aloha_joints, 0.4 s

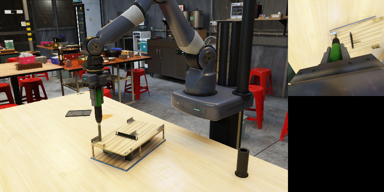R joints 12 44 77 0 59 59, 555 -106 1005, 1 0 -100, -94 -33 -1, 30. Torso joints 588. Base. Camera 1016 822 1332, -57 -77 -29, -79 61 -3
[0.213, 0.768, 1.339, 0.002, 1.036, 1.024, 0.28, 0.588, 0.000, 0.000, 0.000]

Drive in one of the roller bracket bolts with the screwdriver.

[0.213, 0.773, 1.347, 0.003, 1.024, 1.025, 0.00, 0.588, 0.000, 0.000, 0.000]
